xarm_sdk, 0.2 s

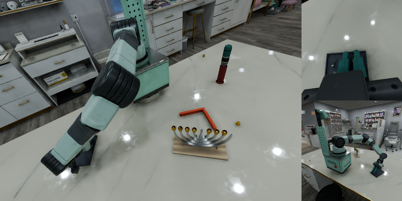R 127 -402 784, -70 29 -65, 38 92 0, 11. Camera 637 -253 1330, -67 29 -68, 51 84 -15
arm.set_servo_cartesian([126.5, -402.4, 784.0, -179.9, -49.5, 157.5])
arm.set_gripper_position(100)

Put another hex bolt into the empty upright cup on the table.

arm.set_servo_cartesian([126.9, -402.0, 781.4, -180.0, -49.8, 157.7])
